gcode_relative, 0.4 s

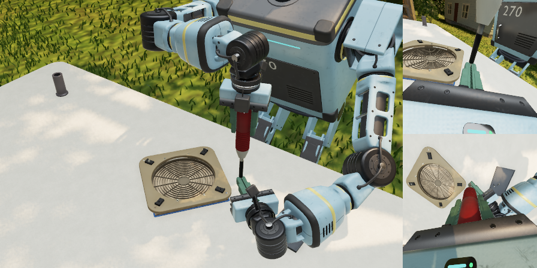R 450 82 249, -1 -1 -100, -34 94 0, 36. L 456 88 76, -64 -76 -9, -76 64 0, 2. Base. Camera 1142 477 837, -63 -48 -61, -59 81 -2

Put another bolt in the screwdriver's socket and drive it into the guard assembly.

T1 G91 G1 X0.3 Y0.0 Z-0.2 A-0.2 B-0.2 C33.7 S25.6
T2 G91 G1 X0.0 Y0.0 Z0.0 A0.0 B0.0 C0.0 S0.2
